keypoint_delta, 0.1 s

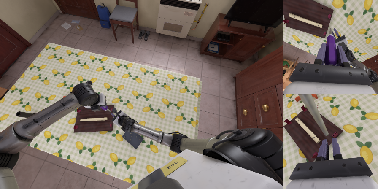R -205 768 141, -68 55 49, 59 0 81, 14. L -232 562 154, 0 100 1, 98 0 20, 29. Base. Camera 875, 0 93 36, 100 0 0

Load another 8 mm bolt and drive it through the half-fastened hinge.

R516498494500511482496511485 L493511477472500494528500506 B500500500
